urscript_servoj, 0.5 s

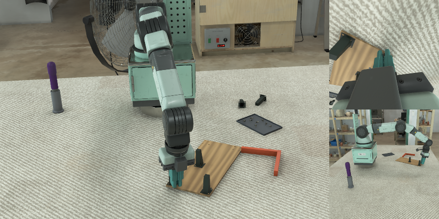R joints -1 78 12 50 -16 62 -4, 606 24 34, -16 -4 -99, 29 -96 0, 7. Camera 1819 -7 840, -91 0 -42, 3 100 -4
servoj([-0.0159, 1.3577, 0.2058, 0.8813, -0.2727, 1.0868, -0.0728])
rq_move(237)

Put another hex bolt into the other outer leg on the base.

servoj([-0.0153, 1.3547, 0.2040, 0.9036, -0.2744, 1.0655, -0.0684])
rq_move(234)
